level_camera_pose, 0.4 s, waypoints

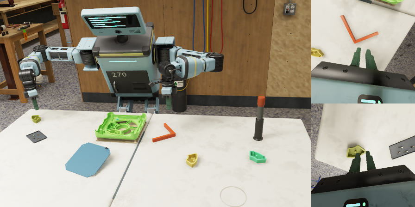R -775 765 1678, 4 100 -1, 52 -3 -86, 17. L 25 709 1467, 1 100 0, 21 0 98, 16. Base. Camera 868, -3 42 91, 100 7 0
R306691670504600499552497414017 L506677617501600500521500598016 B500500500

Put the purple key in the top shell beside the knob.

R298703675500600499556499417017 L506678617502600500521499598016 B500499500
